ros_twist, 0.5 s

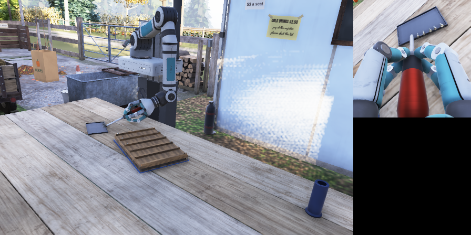R 395 268 826, 82 -41 -39, -42 0 -91, 20, tips 0 -19 146, 18 -6 146, 10 14 146, -10 14 145, -17 -6 146. Base. Camera 1209 1268 1293, -73 -59 -34, -65 76 5

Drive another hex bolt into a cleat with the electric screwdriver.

twist: {linear: {x: -0.007, y: 0.002, z: 0.035}, angular: {x: 0.00, y: 0.00, z: 0.00}}
gripper: {position: 0.005}
thumb: {thumb_x: 0.000, thumb_y: 0.000, thumb_z: 0.000}
index: {index_x: 0.000, index_y: 0.000, index_z: 0.000}
middle: {middle_x: 0.000, middle_y: 0.000, middle_z: 0.000}
ring: {ring_x: 0.000, ring_y: 0.000, ring_z: 0.002}
little: {little_x: -0.002, little_y: 0.001, little_z: 0.002}
cmd_vel: {linear: {x: 0.000, y: 0.000}, angular: {z: 0.000}}
